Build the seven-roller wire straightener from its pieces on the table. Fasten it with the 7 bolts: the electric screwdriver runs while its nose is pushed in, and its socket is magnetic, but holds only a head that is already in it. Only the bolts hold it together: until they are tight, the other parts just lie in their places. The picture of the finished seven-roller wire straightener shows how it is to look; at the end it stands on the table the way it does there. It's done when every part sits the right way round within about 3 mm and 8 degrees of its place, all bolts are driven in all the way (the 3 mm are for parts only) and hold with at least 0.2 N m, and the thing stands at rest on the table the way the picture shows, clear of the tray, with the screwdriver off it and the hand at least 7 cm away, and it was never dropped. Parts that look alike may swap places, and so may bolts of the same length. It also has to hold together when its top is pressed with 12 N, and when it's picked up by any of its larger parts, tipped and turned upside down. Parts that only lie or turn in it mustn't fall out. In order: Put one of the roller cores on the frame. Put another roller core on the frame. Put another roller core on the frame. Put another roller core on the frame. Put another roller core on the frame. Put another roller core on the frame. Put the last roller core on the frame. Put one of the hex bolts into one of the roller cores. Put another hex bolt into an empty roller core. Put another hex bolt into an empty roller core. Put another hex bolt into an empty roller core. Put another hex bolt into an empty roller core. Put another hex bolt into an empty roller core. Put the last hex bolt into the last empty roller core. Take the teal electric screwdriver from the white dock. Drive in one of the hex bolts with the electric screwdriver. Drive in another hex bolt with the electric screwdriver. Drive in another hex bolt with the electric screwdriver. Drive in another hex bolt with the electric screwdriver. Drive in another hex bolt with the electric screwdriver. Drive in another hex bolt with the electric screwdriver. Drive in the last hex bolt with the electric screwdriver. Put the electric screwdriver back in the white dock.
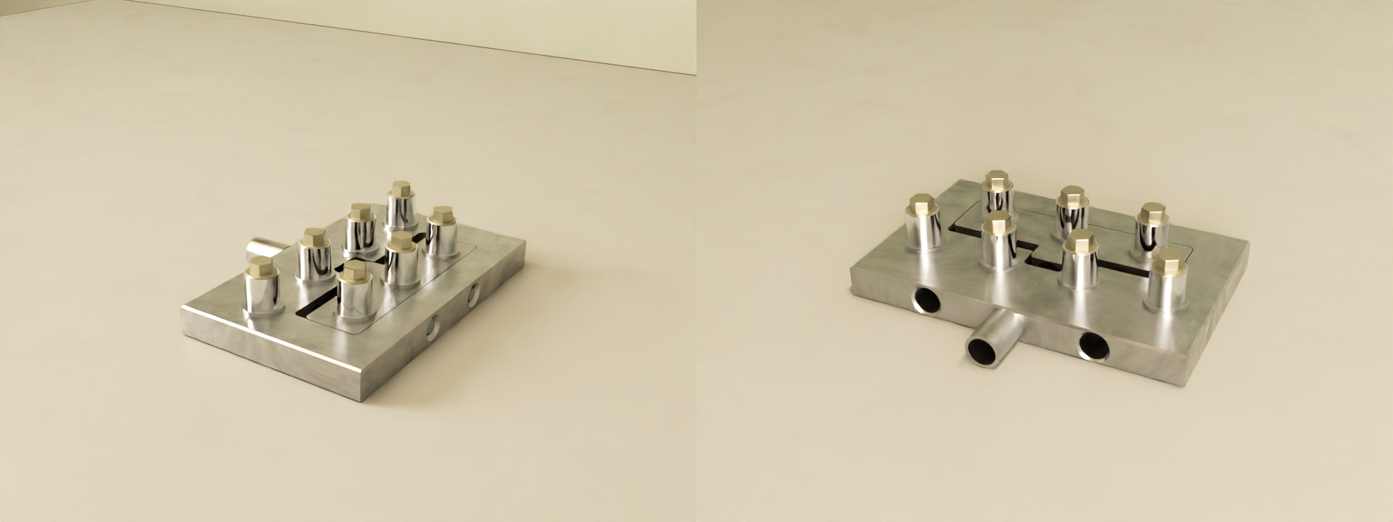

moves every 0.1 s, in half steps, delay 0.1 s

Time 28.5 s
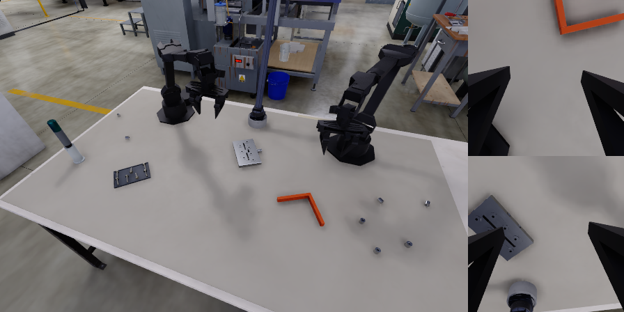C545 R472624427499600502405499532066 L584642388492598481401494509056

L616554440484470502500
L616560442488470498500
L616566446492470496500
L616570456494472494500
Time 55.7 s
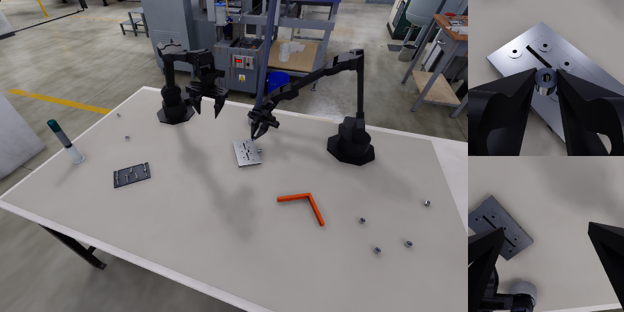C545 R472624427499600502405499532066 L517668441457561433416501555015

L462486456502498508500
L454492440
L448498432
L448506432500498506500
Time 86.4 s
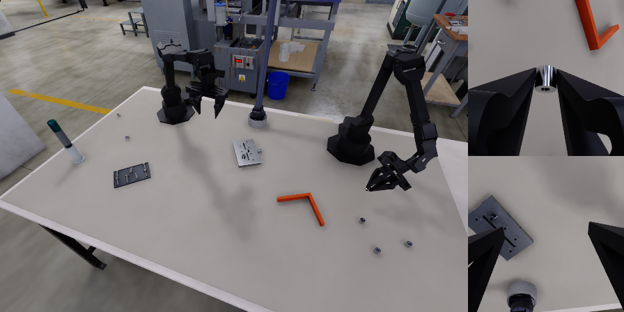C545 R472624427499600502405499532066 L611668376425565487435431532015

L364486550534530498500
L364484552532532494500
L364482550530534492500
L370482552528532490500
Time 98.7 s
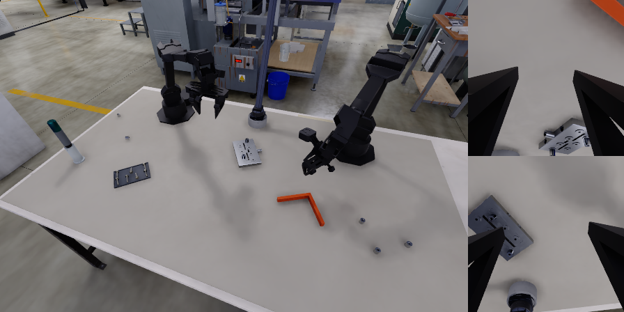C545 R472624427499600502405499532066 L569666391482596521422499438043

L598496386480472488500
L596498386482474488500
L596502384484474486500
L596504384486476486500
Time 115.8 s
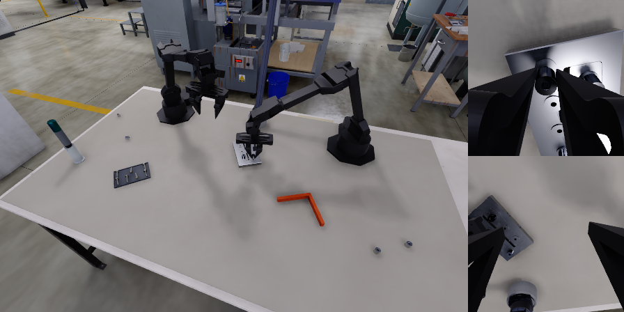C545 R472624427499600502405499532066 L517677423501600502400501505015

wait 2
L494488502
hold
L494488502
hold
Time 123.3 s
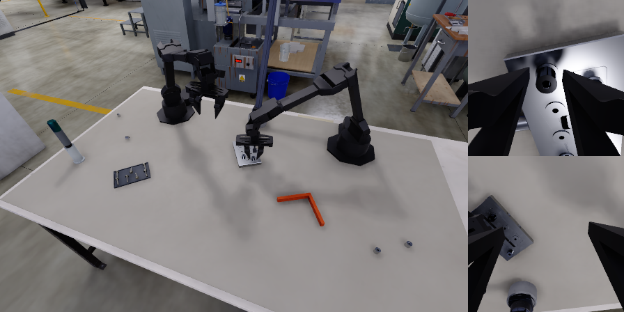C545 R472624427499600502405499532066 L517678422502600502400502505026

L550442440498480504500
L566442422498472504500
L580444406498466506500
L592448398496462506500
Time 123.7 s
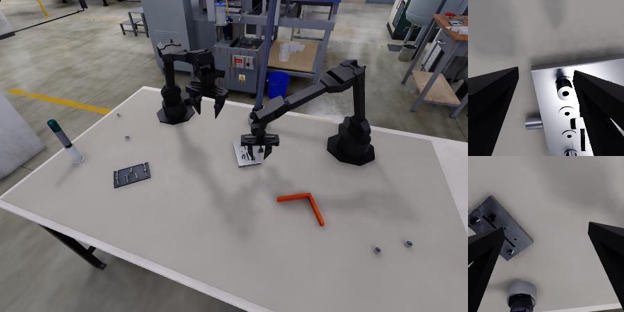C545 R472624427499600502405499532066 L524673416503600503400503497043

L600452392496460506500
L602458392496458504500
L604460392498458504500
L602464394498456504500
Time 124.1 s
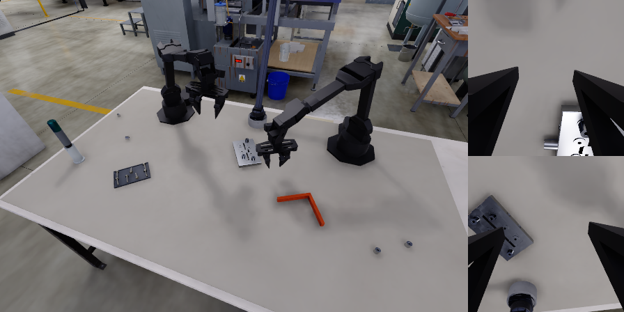C545 R472624427499600502405499532066 L539669400502600503403503477043

L598468394498454502500
L594472392498454502500
L592478390498454502500
L594482386496454502500
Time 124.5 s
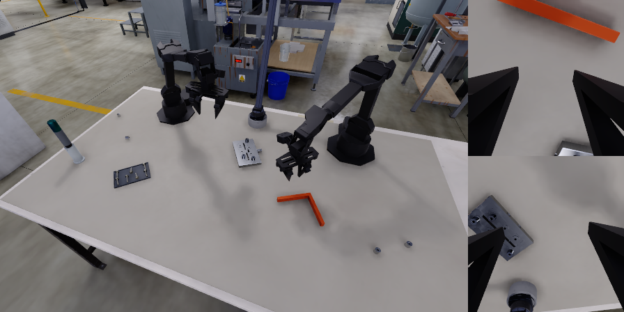C545 R472624427499600502405499532066 L554667384503600504411504455043

L598484384496454502500
L600486384496454502500
L602490386496454502500
L602492386496454502500
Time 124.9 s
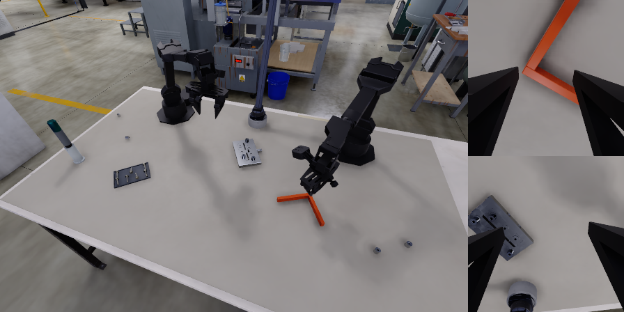C545 R472624427499600502405499532066 L569667368503600505424505435043

L600494384496456502500
L600496384494458502500
L600498384494460502500
L600502386492462502500
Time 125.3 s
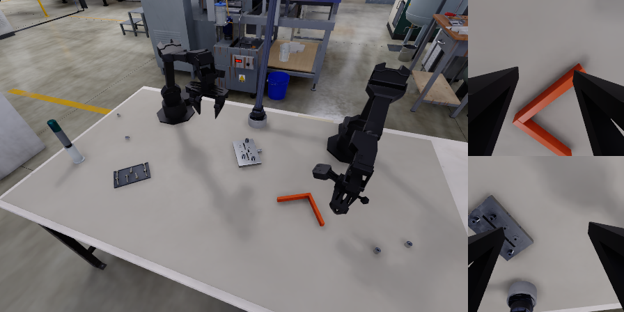C545 R472624427499600502405499532066 L585668351502600505441505419043

L598506386492462502500
L592510392492466502500
L586512402490470502500
L570512420490476502500
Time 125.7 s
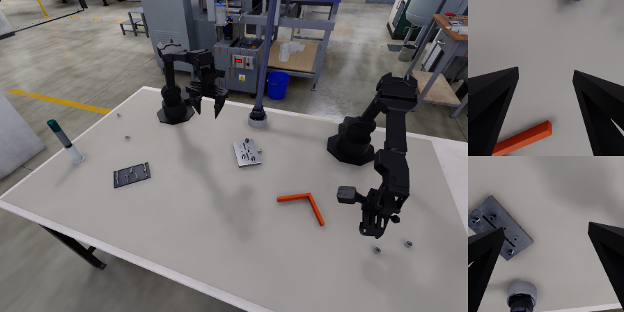C545 R472624427499600502405499532066 L600671335500600504459504409043

L554510436490482502500
L534506456494488500500
L520504474
L510498484
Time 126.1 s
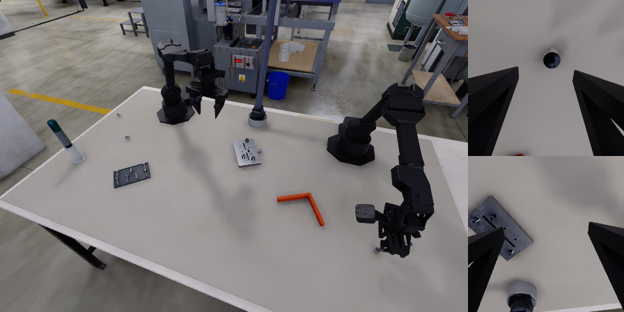C545 R472624427499600502405499532066 L610675326500600502469502405043

L506492488
hold
hold
hold
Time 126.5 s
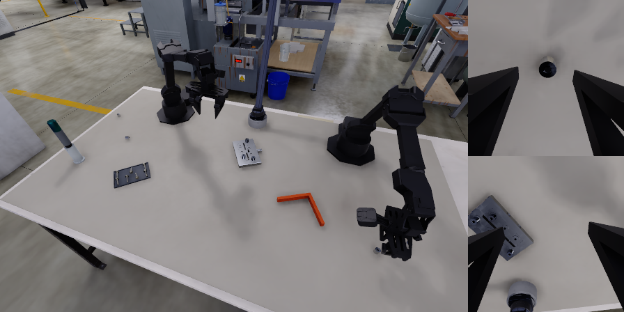C545 R472624427499600502405499532066 L611677325500600502469502405043

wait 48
L504486492
hold
hold
hold
hold
hold
hold
hold
hold
hold
hold
hold
hold
hold
hold
hold
L504486492496498500487
L502494494
L502506496498500502500
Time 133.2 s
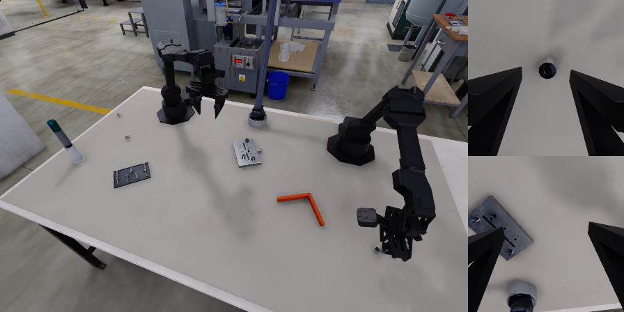C545 R472624427499600502405499532066 L611677325500600502469502405033

L500518496
L500528498
L502528496
L504522494
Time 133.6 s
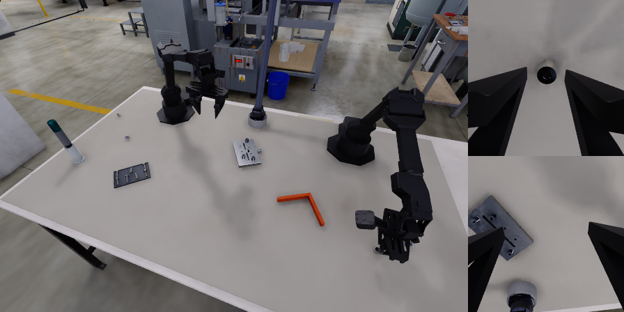C545 R472624427499600502405499532066 L611681325500600503469502405030

hold
L504502496
hold
hold
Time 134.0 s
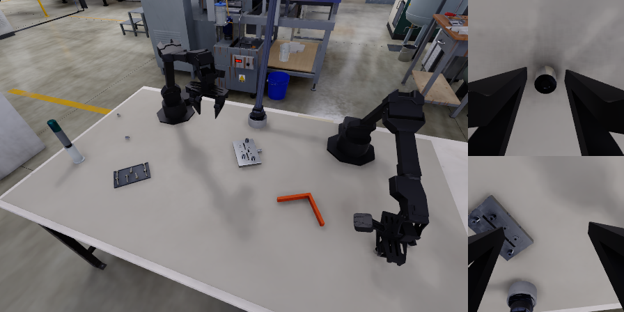C545 R472624427499600502405499532066 L611684325499600503469502405030

hold
L504492496498500500470
hold
hold
hold
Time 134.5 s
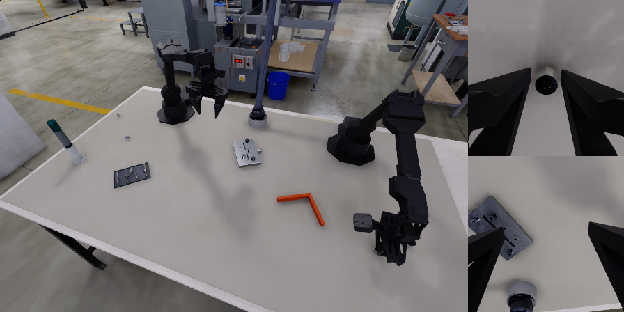C545 R472624427499600502405499532066 L611684325500600503469502405019

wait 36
L504486494496500500500
L502468488492500502500
L500452482490500502500
L496444484
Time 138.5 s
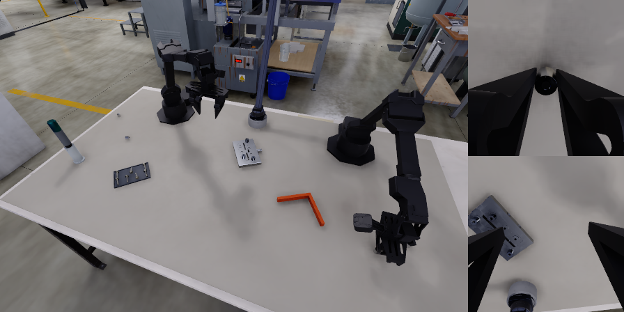C545 R472624427499600502405499532066 L611684325500600503469502405015

L490436488490502502500
L480432500490504502500
L468432518492508502500
L450432540494514502500
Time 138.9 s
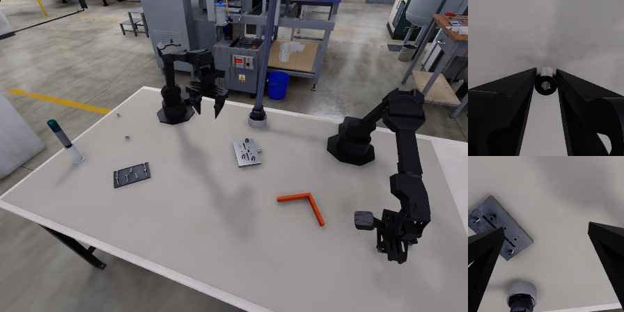C545 R472624427499600502405499532066 L610681325500600503469503405015

L434436562498520500500
L418438578498526500500
L406440592496530502500
L402442600494534502500
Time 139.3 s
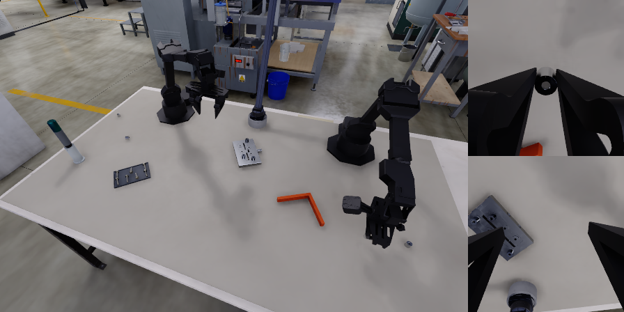C545 R472624427499600502405499532066 L601676335500600505460505409015

L400446606494536502500
L400450606496538502500
L398454608496538502500
L398458608498540502500
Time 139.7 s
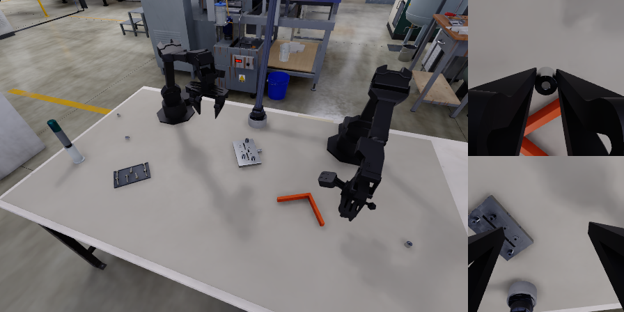C545 R472624427499600502405499532066 L586671352502600505444505418015

L398462610498542502500
L400466612498544502500
L400470612498544502500
L400470612496546504500
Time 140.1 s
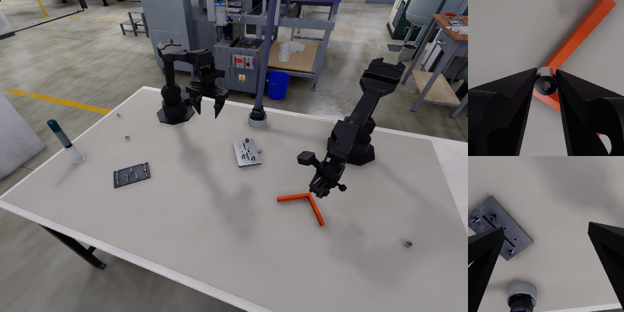C545 R472624427499600502405499532066 L571668369504600506427507432015

L398472610496546504500
L396476608496546504500
L394482606498546504500
L392484606496544504500
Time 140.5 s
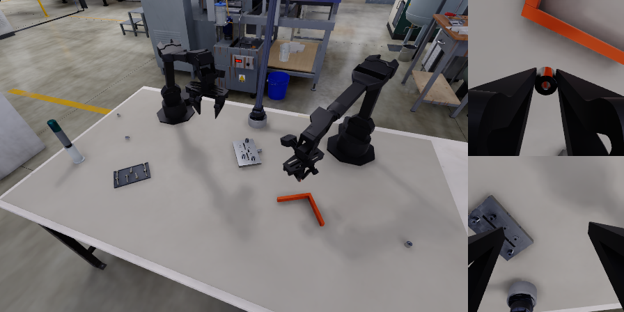C545 R472624427499600502405499532066 L555667389506600505411507454015

L392488606496544506500
L392490610496544506500
L392492610498542506500
L392496610498540506500
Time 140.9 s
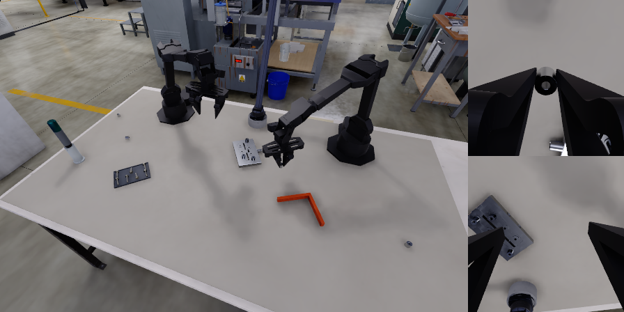C545 R472624427499600502405499532066 L541668403506600503404506473015

L392498612498538508500
L396502610498536508500
L400506604498532510500
L412512590498528510500
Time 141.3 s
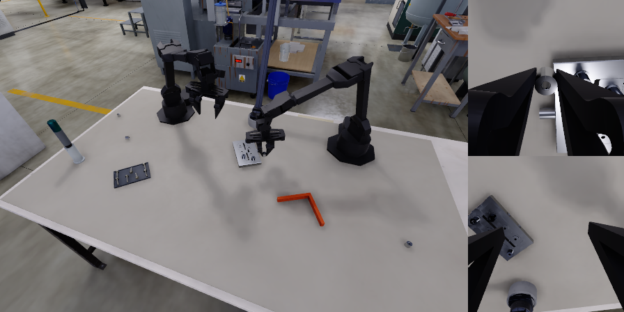C545 R472624427499600502405499532066 L526670421505600502400505493015

L424516572498522510500
L442516550
L458514530500510508500
L476512516
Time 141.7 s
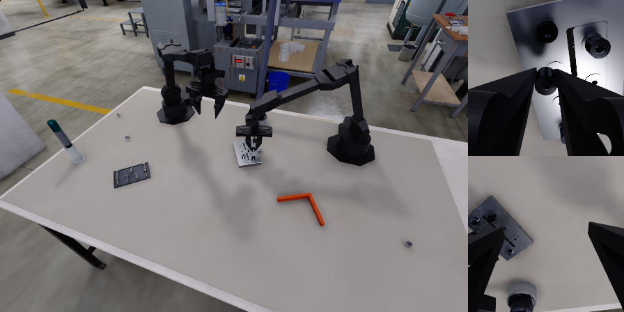C545 R472624427499600502405499532066 L517675432503600501400503505015

L488508508500502504500
L494502506
hold
hold
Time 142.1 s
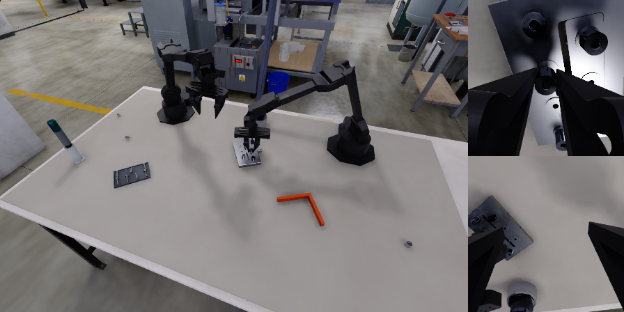C545 R472624427499600502405499532066 L516677433503600501400503506015

hold
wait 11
L490494504
L486496504
L486496504
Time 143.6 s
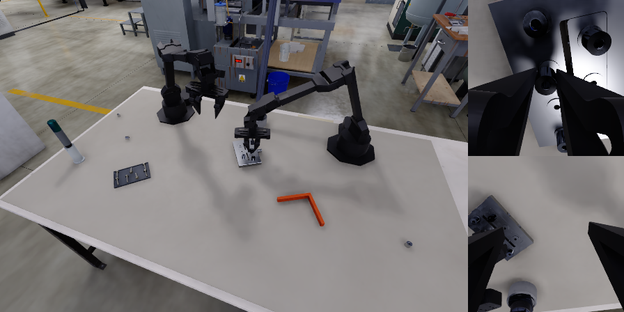C545 R472624427499600502405499532066 L516678433503600501400503506015

L488492504
L490490504
L492492506
hold
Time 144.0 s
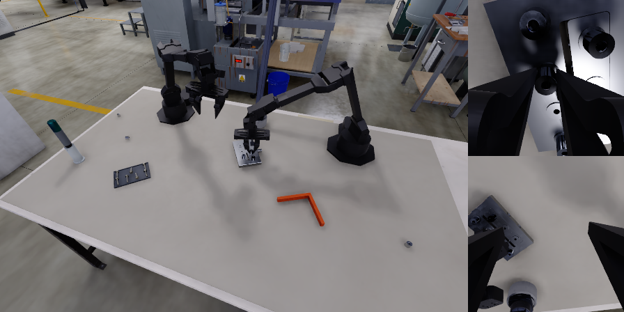C545 R472624427499600502405499532066 L515679433504600501400503506015

L494492506500502504515
L494490506500502502511
hold
hold
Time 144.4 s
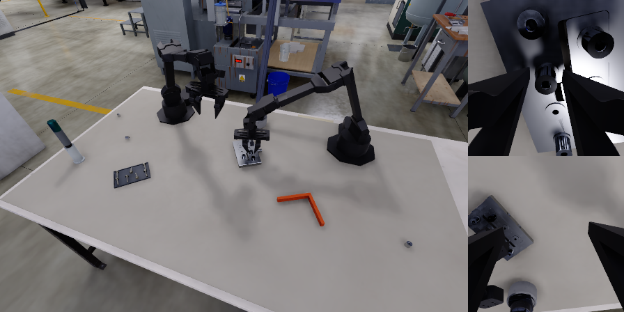C545 R472624427499600502405499532066 L515680433503600501400503506026

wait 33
L492486504
hold
hold
hold
hold
hold
hold
hold
hold
hold
hold
L488474502500500508500
L484458502498500510500
L484448498
L486438494
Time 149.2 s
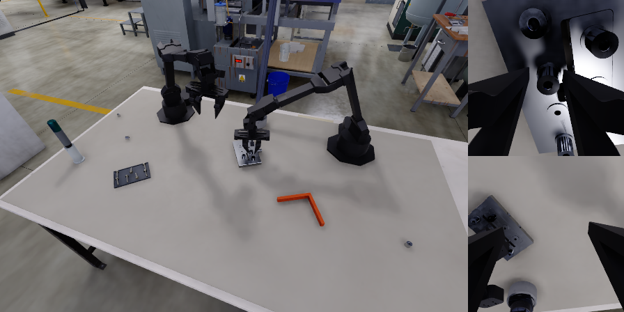C545 R472624427499600502405499532066 L516680433504600501400504506026

L496434486500496510500
L514436476500492508519
L534438460500486506500
L558444442500482502500
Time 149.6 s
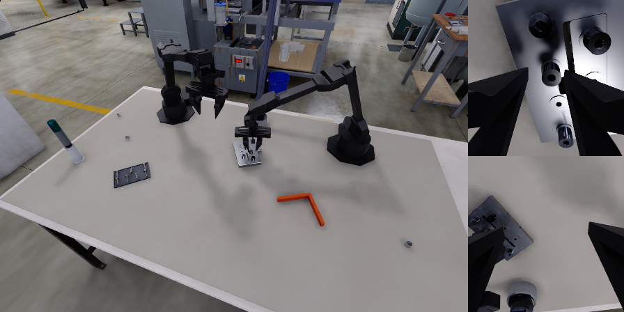C545 R472624427499600502405499532066 L517675432504600501400504505032

L576448426500476502500
L592452414500470502500
L602454406498466504500
L610456404498462504500
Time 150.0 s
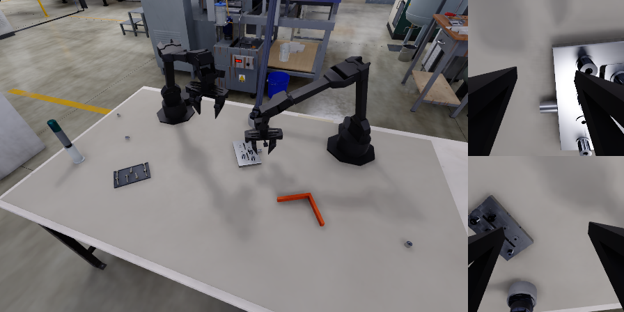C545 R472624427499600502405499532066 L529671421506600503400506493045

L612458404498460506500
L612462406498460504500
L612470406498458504500
L614476406498456502500
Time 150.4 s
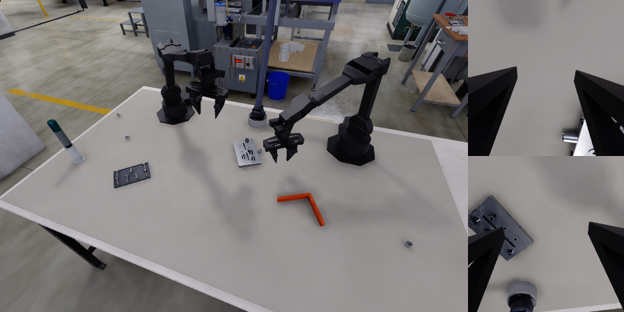C545 R472624427499600502405499532066 L547668407506600504404507473045

L614480406498452502500
L616482404498450502500
L614482404498450502500
L612480402498450502500
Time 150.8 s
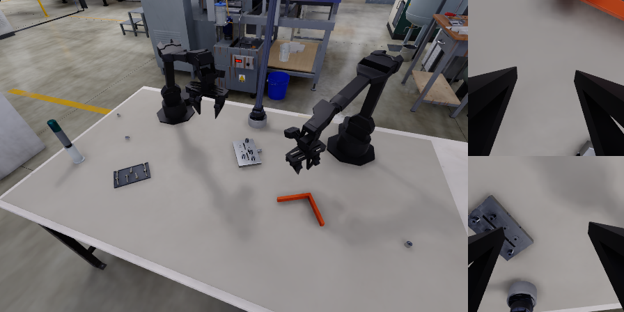C545 R472624427499600502405499532066 L564667392506600506414508450045

L610482400498450502500
L608486398496450502500
L608488400496450502500
L606488400494450502500
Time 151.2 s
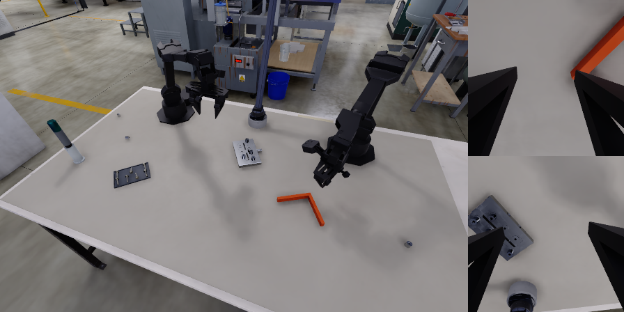C545 R472624427499600502405499532066 L582667378505600508430509429045

L606488398494450502500
L608488396494450502500
L612490396494452502500
L614492398494454502500
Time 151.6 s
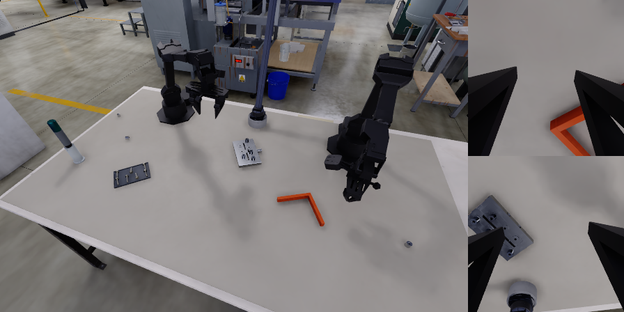C545 R472624427499600502405499532066 L598667363503600508451508413045

L612498396492458502500
L610502394492460502500
L612506394490462502500
L616506396490462500500
